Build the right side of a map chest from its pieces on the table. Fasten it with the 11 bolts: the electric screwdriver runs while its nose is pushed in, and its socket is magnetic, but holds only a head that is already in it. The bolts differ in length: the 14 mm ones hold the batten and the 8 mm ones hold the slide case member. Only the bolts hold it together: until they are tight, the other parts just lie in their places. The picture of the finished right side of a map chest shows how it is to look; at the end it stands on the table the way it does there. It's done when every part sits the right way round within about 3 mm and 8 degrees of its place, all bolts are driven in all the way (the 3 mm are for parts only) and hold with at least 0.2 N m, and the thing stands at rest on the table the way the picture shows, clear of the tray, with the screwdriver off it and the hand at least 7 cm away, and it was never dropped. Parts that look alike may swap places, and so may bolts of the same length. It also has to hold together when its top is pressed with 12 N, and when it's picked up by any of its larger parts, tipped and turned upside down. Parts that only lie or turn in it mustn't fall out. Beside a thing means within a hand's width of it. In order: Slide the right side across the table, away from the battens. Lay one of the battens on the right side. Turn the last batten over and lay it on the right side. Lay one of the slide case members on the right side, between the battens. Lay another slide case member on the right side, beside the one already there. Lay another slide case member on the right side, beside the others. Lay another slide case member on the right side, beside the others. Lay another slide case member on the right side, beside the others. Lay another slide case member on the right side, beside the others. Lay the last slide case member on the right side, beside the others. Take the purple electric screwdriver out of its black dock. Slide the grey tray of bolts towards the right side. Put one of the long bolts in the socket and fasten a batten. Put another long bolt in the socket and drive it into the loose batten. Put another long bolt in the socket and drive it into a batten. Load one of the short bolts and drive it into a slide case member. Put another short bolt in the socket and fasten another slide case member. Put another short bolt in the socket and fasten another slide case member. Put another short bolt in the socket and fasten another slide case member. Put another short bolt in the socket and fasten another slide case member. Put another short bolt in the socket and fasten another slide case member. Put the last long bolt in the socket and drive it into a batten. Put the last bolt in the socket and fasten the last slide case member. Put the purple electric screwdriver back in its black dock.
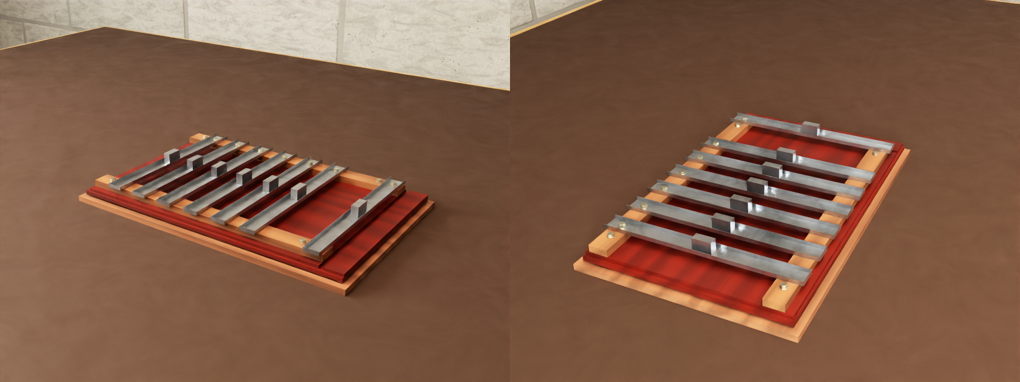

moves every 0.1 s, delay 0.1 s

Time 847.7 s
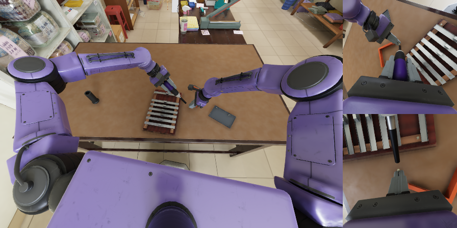C562 R531658351463592509519498598002e577546295 L502626359561578486424553462031e406560315

hold
R500500499
hold
hold
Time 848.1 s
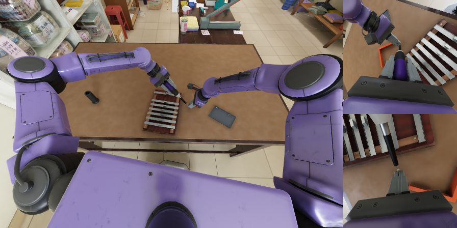C562 R530658352462592509524500597002e576546295 L502626359561578486424553462031e406560315

hold
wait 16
R499498500
R497496501
R495493501
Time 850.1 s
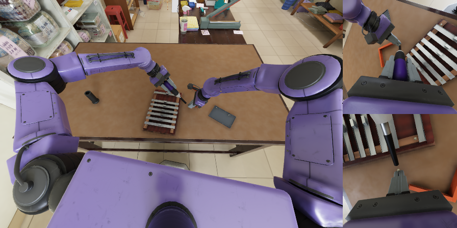C562 R530658352462592509524500597002e576546295 L502626359561578486424553462031e406560315

R492491501
R492491501
R492491501
R495493501
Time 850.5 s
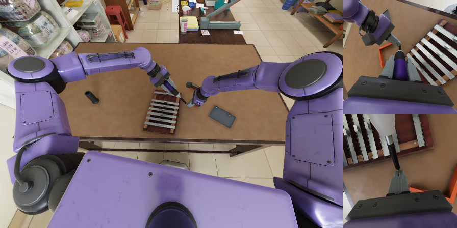C562 R528656352463592509524500597002e575544295 L502626359561578486424553462031e406560315

R496495501
R498496501
R499497502
R499497502 L501501499
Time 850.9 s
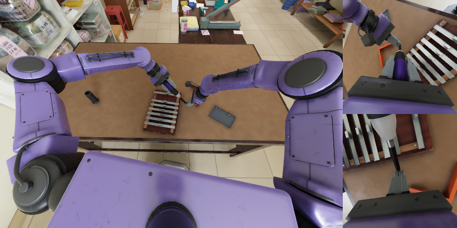C562 R527654352463593509524500597002e573543295 L502625359561578486424553462031e406560314

R498498501
R497498499
R497498498
R498498497
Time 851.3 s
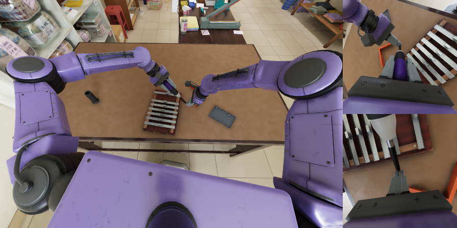C562 R527654352463593509524500597002e573543295 L502625359561578486424553462031e406560314

R500497497
R501497499
hold
R501497502
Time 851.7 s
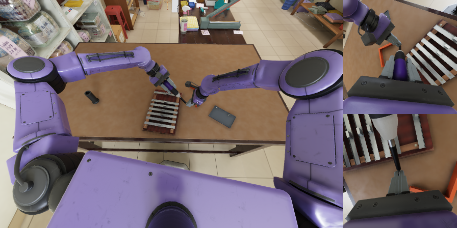C562 R527654352463593509524500597002e573543295 L502625359562577486424553462031e406560315

R500498503
R499499503
R497500502
R496500501
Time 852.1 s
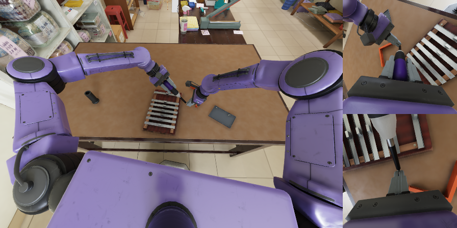C562 R527654352463593509524500597002e574543295 L502625359562578487425554462031e406560314

R496500499
R496499498
R498498496
R499497498
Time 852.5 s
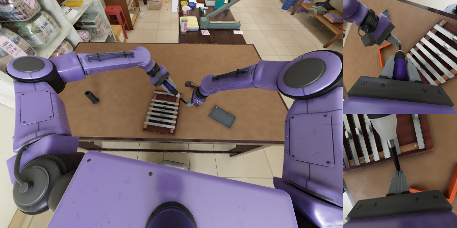C562 R526655352463593509524500597002e573543295 L502625359561578486424553462031e406560314

R500497500 L501501499501501499500
R499497501 L501501499507508498500
L501501499515518496500
L501501499525529494500
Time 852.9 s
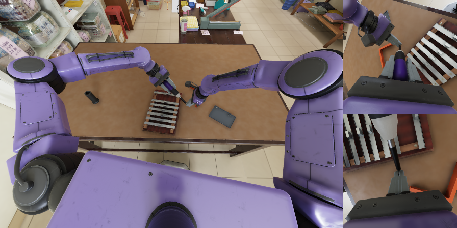C562 R527654352463593509524500597002e573543295 L502625359562577486423555467031e406560314

R498498500 L502501499532538492500
L502501499536544491500e496518500
R498498500 L502501499538546491500
L501501499536544491500
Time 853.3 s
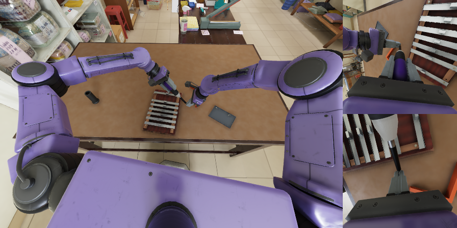C562 R527655352463593509524500597001e573544295 L502626359562577486426564520031e404565314

L501502499531538492500
L501502499522527494500
Le500509500
hold
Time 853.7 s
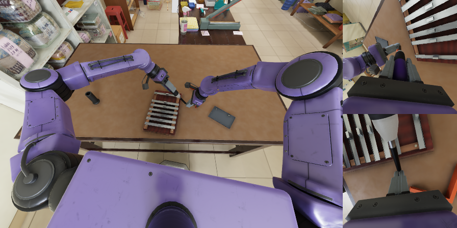C562 R526656352463593509524500597002e573544295 L502627359563576486448555565031e403570314

L501501499502502500500
hold
hold
hold
hold
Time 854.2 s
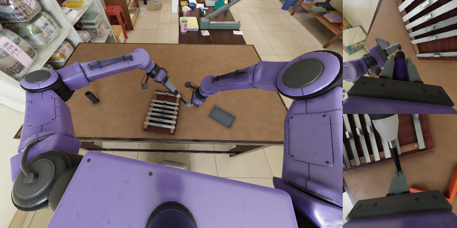C562 R526655352463593509524500597002e573544295 L502626359563576486450554568031e403571314

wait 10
R500498501
R501500501
R501501501
R502501500
R502501499
hold
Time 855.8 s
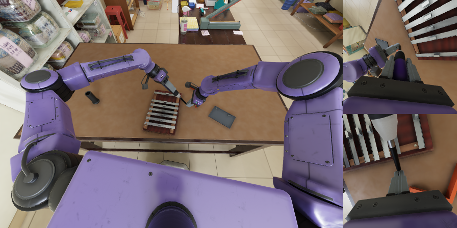C562 R527656352463592509524500597002e573544295 L502626359563576486450554568031e403571314

R501501499
R500500499
R499499500
R498498500
R498497501
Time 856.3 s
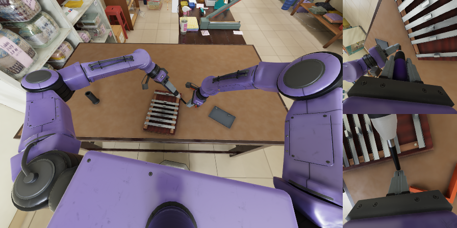C562 R527656352462592509524500597002e574544295 L502627359563576486450554568031e403571314

hold
R499498502
hold
R498499501
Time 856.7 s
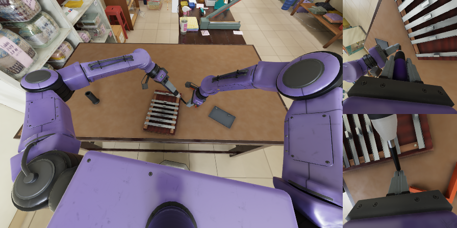C562 R527656352463592509524500597002e573544295 L502626359563576486450553568031e403571314

R497499499
R497499498
R498498497
R500497498
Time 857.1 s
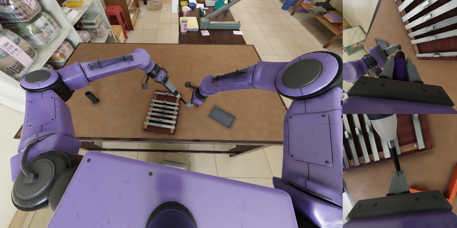C562 R526656352463592509524500597002e573544295 L502626359563576486450553568031e403571314

hold
R501496500
R501497501
R500498503
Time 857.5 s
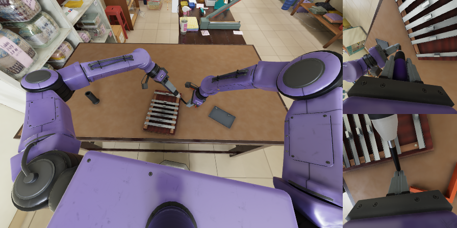C562 R527655352463592509524500597002e573544295 L502626359563576486451554568031e403571314

R499499504
R497500503
R496500501
R496500498
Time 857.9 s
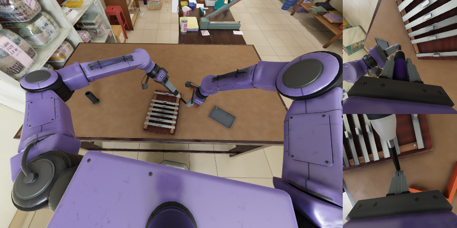C562 R527655353463592509524500597002e573544295 L502626359563576487450553568031e403571314

R497499497
R498498496
R500497498
R500497500 L501500500500499500500
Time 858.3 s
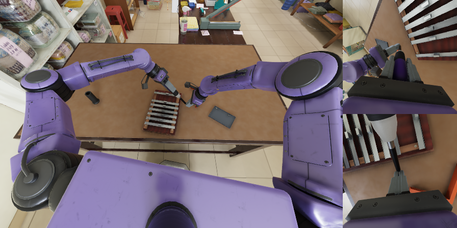C562 R526656352463592509524500597002e573544295 L502626359563576486450554568031e403571314

R500497501 L501500500494491501500
R499497502 L501501500486482503500
R498497501 L500501499476470506500
L500501498469461508500
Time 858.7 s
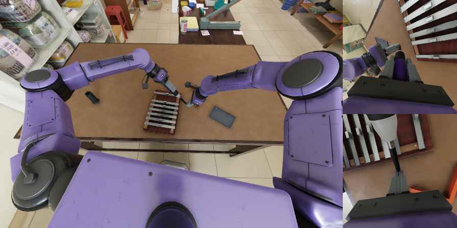C562 R526656352463593509524500597002e573544295 L502626359563576486445557561031e403570314

L501500498464456509500e504485501
L502500498462453510500
L502500498464457509500
L501500499469462508500
